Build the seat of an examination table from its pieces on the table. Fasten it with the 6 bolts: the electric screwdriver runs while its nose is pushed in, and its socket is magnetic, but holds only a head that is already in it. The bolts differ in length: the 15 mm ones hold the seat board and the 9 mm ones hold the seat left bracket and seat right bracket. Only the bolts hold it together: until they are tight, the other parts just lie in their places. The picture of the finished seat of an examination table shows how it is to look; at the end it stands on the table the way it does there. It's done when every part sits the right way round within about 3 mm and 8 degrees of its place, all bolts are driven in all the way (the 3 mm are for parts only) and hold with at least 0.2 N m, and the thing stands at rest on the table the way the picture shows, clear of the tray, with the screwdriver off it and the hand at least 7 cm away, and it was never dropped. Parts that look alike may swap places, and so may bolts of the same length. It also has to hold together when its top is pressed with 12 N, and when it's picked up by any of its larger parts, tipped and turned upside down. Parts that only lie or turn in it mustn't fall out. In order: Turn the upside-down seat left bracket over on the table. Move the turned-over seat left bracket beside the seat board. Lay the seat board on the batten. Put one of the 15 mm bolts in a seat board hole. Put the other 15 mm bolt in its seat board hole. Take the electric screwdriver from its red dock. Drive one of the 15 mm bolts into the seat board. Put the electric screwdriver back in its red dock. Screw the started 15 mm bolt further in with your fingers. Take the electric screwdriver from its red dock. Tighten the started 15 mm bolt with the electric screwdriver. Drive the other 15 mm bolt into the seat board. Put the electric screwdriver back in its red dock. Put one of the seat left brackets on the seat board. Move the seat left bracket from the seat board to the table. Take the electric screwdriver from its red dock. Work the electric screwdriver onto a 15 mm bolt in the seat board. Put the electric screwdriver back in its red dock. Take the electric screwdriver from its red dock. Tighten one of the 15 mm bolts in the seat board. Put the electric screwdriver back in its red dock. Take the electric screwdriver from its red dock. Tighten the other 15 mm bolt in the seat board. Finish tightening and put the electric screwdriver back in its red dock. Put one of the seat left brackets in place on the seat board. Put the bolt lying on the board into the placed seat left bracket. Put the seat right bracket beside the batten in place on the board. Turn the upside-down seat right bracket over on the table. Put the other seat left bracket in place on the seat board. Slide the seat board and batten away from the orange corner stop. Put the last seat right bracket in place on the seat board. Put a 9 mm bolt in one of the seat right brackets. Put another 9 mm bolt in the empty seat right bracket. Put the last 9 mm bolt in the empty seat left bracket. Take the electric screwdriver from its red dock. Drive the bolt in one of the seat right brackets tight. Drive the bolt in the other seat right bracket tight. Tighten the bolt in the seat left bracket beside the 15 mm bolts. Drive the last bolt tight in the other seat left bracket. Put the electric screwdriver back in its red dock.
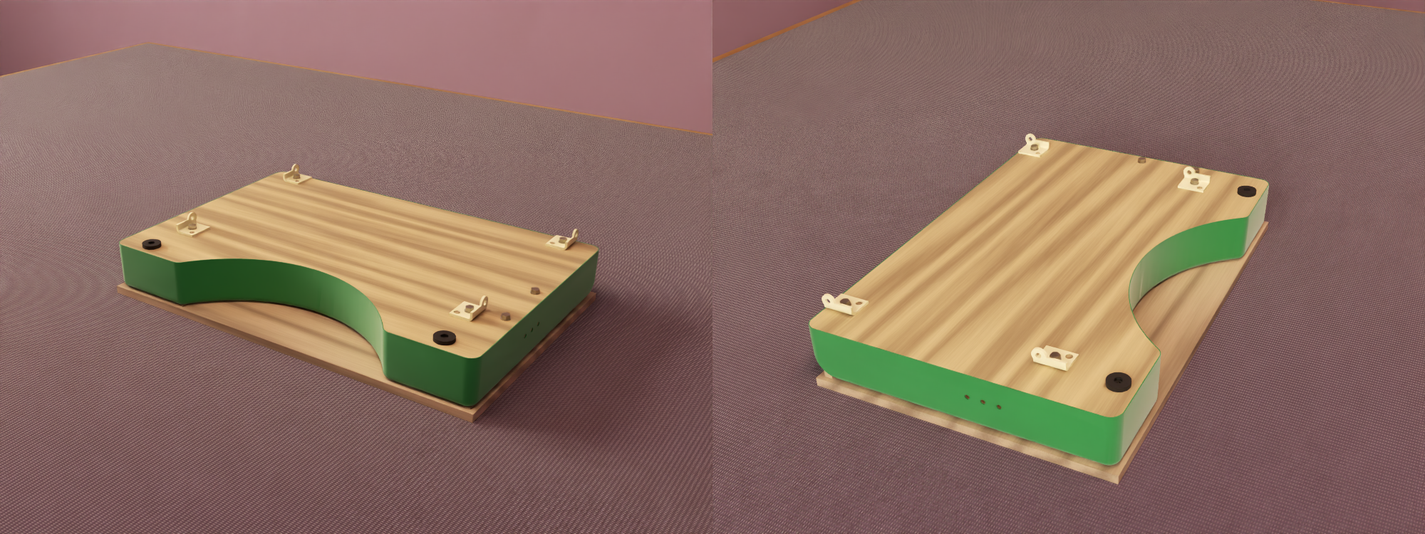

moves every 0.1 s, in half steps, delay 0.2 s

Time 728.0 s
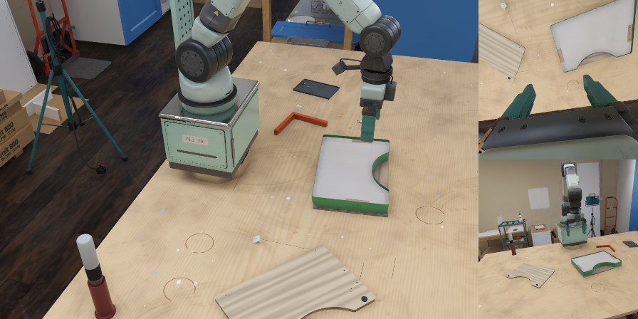C536 R568678522500600500533500594094e509574556

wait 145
R495504498500498500495
R481514494500496500500
R463528490500492500484
R439544483500488500500
R422554479500484500488
R415558477500482500500
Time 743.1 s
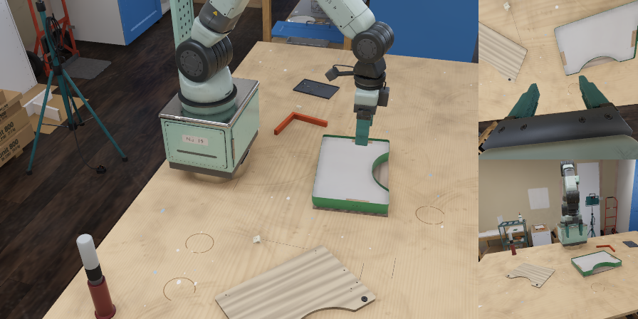C536 R561684520500600500528500596078e507574554

R415560477500482500488
R415562475500482500500
R415560475500482500489
R415560475500482500500
R414560477500484500488
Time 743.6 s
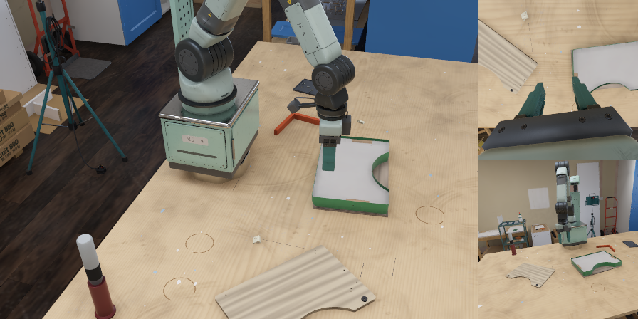C536 R539700514501600500512500599043e503575546

R414560477498484501500
R414560477498482501500
R415560475501482502500
R417560474501482502500
R418560472500482500500
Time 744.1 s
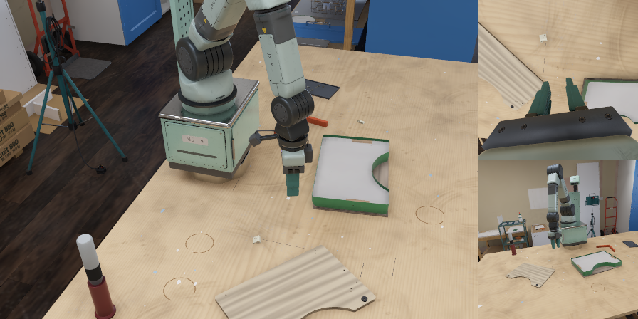C536 R516715508500600500497500600031e498581531

R421560475500484500500
R431554480498486501500
R448546484498490501500
R471538491500494500500
R487528494
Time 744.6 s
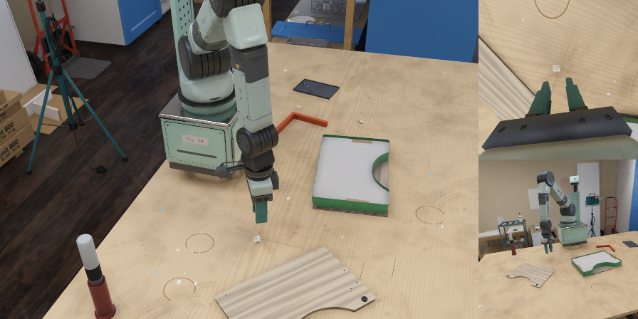C536 R498730502500600500483500599031e491591516

R496514499
R498504501498500501500
R500500500
hold
hold
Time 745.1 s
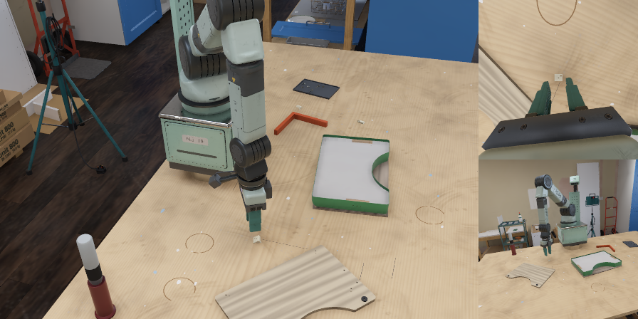C536 R496734502500600499482501598031e492594513

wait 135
R500500500500504500500
R500502500501516502500
R502504499502532506500
R502504499501550508500
R500504500498564511500
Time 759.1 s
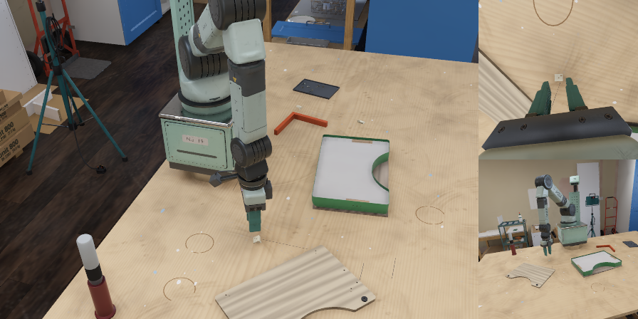C536 R497734502498600500493500600031e494595513

R501504502498568511500
R503504501496570512500
R503504501494570513500
R503504501492568513500
R502504499492568513500
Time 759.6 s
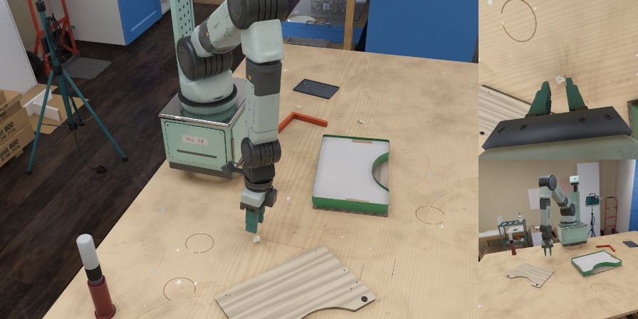C536 R497735502489599501551505586031e505597517

R502504499490570514500
R503506501488570515500
R503506501486568514500
R500506500486568514500
R502504499483568512500
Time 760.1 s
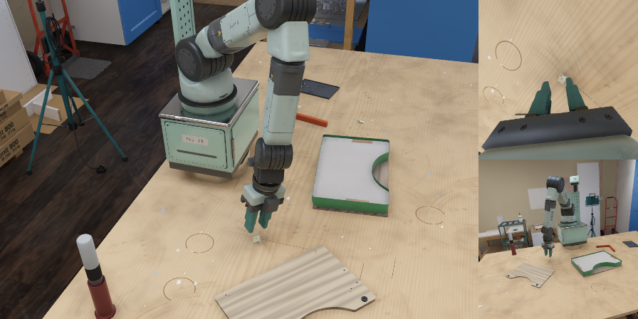C536 R497736502478597502589519540031e520601524

R502504499481566513500
R500504500479566514500
R500504500477566514500
R502504499477566514500
R502504499476564515500
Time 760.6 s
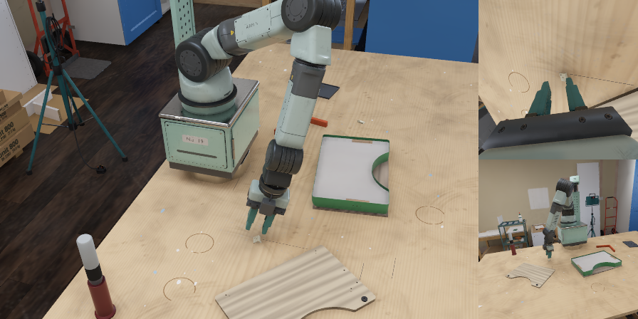C536 R498737502468595502592532479031e535609534

R502504499475564513500
R500502500472564512500
R499502498470562513500
R504504499469564513500
R504504499467562514500
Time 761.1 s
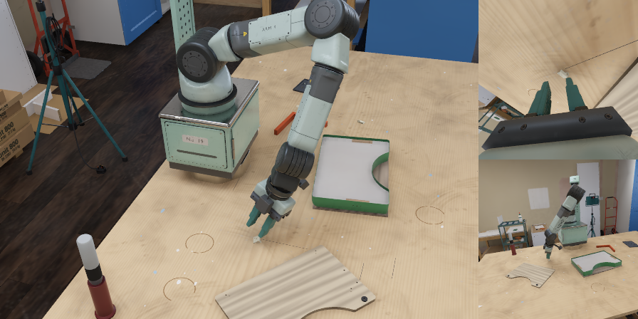C536 R498738502458591502561529426031e547621546

R502504499467560514500e536566555
R500506500466558512500
R500506500468554511500
R502510499474542509500
R502522499483526506500
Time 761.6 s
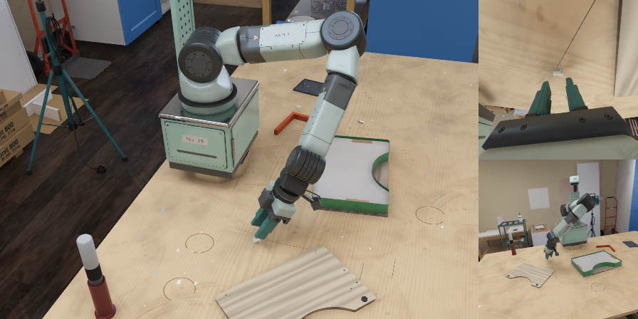C536 R499739502449586501511507401031e556637558

R500528500492512503500
R500524500
R500516500
R500510500
R500506500
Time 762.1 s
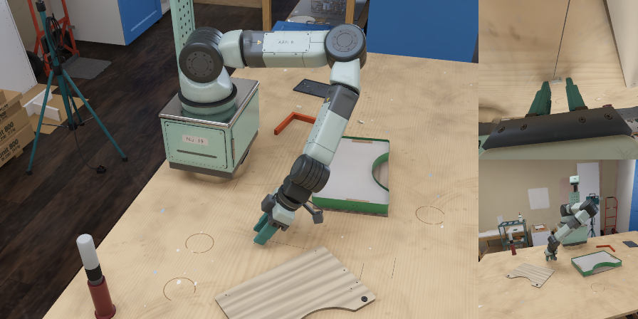C536 R499744501447585500499499400031e557644559

R500504500
R500504500
R498504501
R498502501500500500469
hold
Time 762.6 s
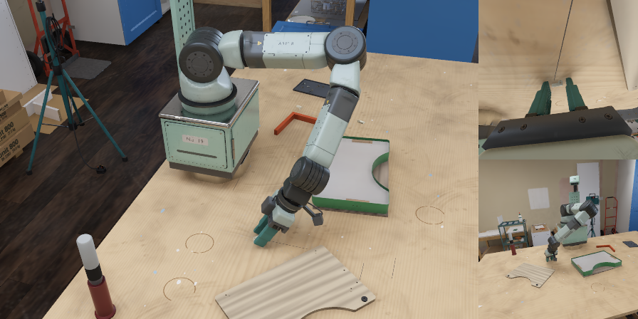C536 R499746501447585500499499400031e557645559

hold
R500502500
hold
hold
hold
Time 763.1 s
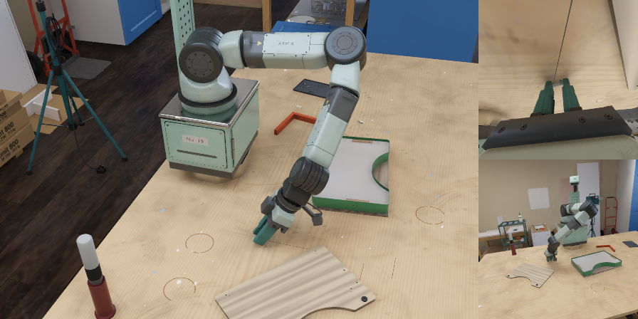C536 R499746502447585500499499400020e557645559

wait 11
R500492500502500495500
R501476502507500489500
R501472504514504474500
R503486508525508457500e446408396
R501500508529508443500
R502504506528508435500
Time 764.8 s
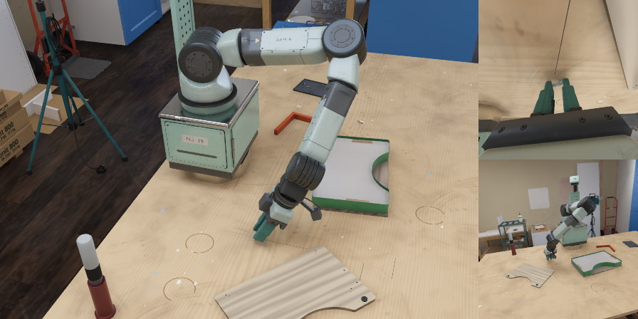C536 R499742502458590507497506400020e551632548

R504502505522508431500e374434353
R506500504517508428500
R506500504511508428500
R503498501504510427500e363502393
R502496499498512427500
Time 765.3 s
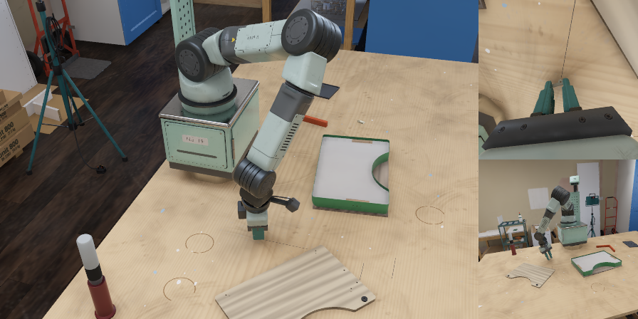C536 R499743504514595527502527404020e520617513

R501494496492512429500
R500492494486514429500
R500492494480516431500
R498492494477518436500e380576453
R496492495478516444500
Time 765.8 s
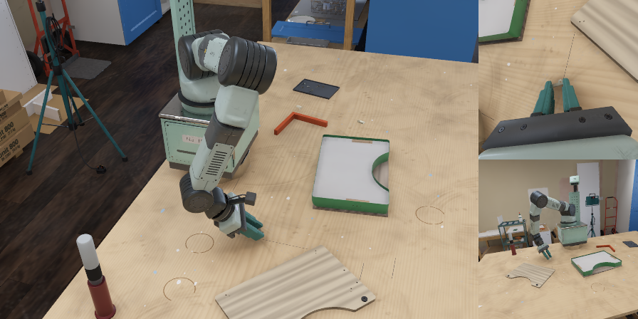C536 R500741503570569517507517402020e486627493

R495498498483512457500
R496510499488510472500
R498518501493506487500
R498518501498502494500
R500512500
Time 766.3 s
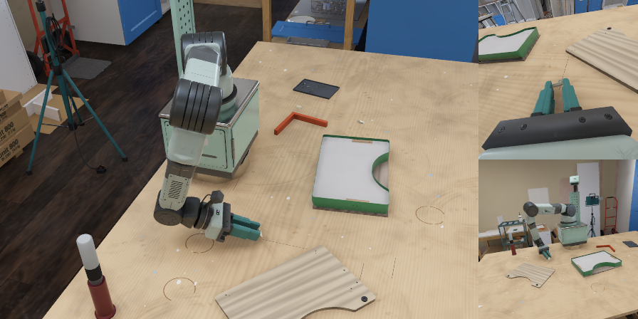C536 R499741502592539499499500400020e467642488

R500510500
R500506500
R501506502
hold
R500502500
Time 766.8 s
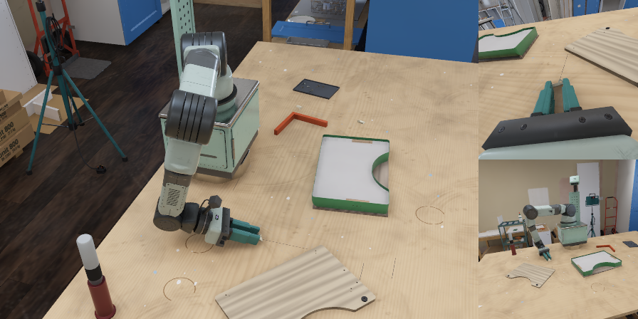C536 R499744502593538499499500400020e467645488

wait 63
R500502500501500502514
R500502500501500502509
hold
hold
R499494498
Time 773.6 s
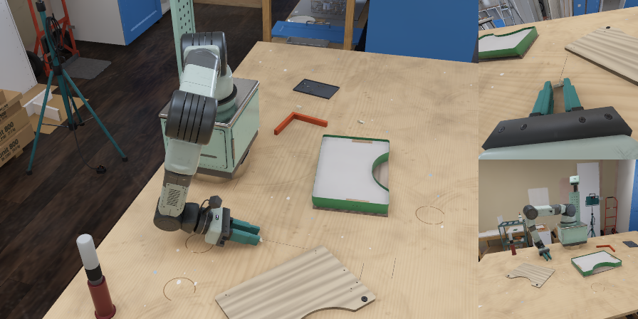C536 R499744502593538499499500400028e467645488

R499474498
R500462500502498512500
R503464501508494533500
R505478502512492553504
R503488503512492564500
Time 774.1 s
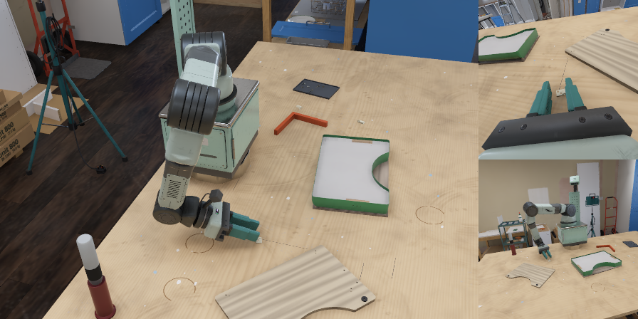C536 R499738502588547501500502400029e472634490

R503494503509494569500
R501496504505494568500
R501496502499496568500e624428588
R498494501494498568500
R497494499491500565500
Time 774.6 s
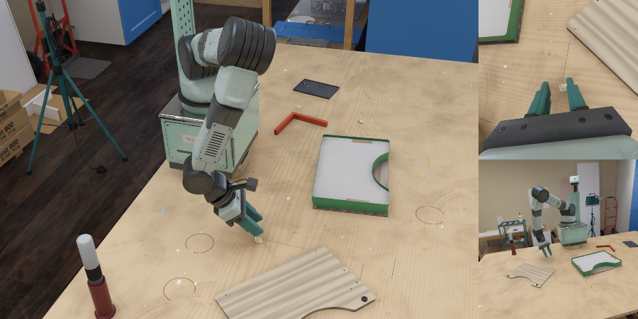C536 R499736503547588509501509400033e503610506

R497492497490500556503
R499492496489500548500
R499494496491500535500
R499496498493498522495
hold
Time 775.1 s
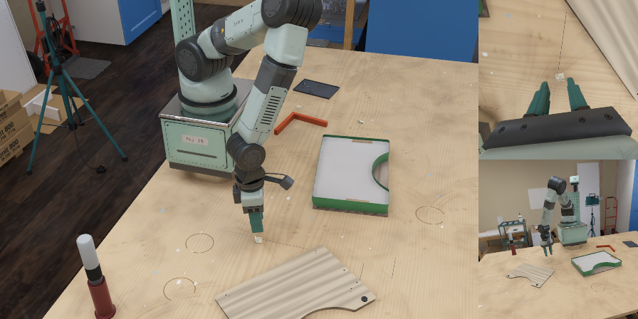C536 R499734502504600501498501400036e523602526

R500500500
hold
hold
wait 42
R500506500
R500520500500496500500
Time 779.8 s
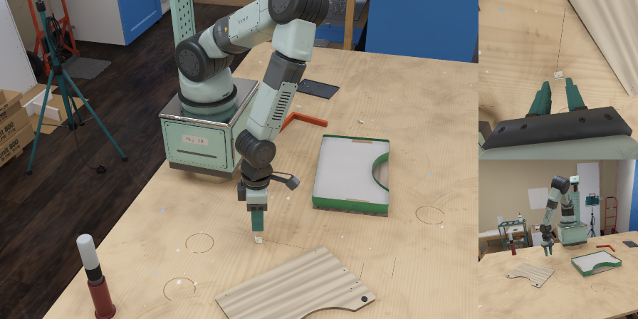C536 R499734502500600500499500400030e524602528

R500534500500492500500
R499542498500490500500
R501544497500492500500
R502536499
R502524499
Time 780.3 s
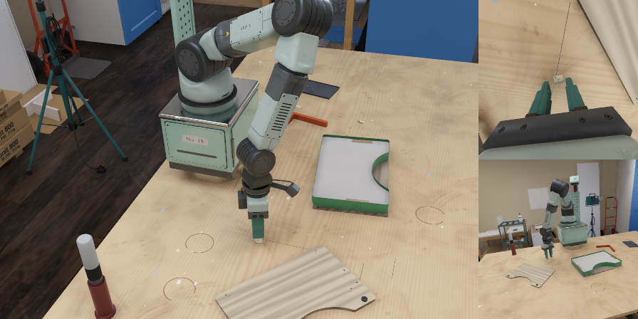C536 R499742502500600500505500400030e527610524

R502518499
R500514500
R500510500
R499506498
hold
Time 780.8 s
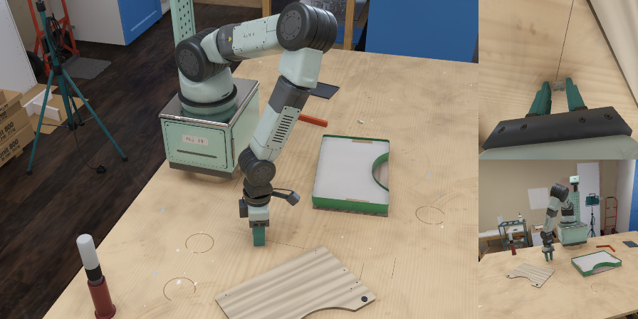C536 R499747502499600500505500400030e529615522

R500502500
R500504500
R500504500500498500469
hold
R500504500500500500500
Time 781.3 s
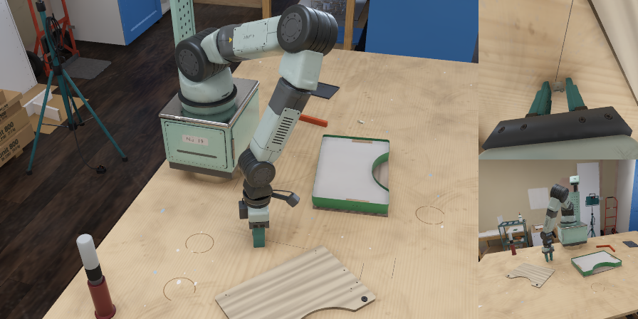C536 R499748502500600500505500400030e529615522

hold
hold
hold
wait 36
R500496500
R502478499
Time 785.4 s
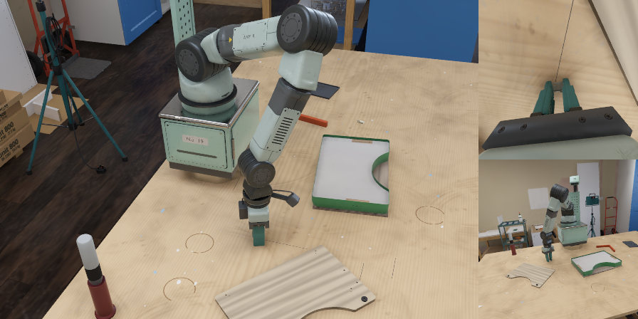C536 R499748502500600500505500400020e529615522

R514462491500496500500
R540456475500490500500e498458530
R566460458500486500500
R583470447500482500500
R584482445500480500500
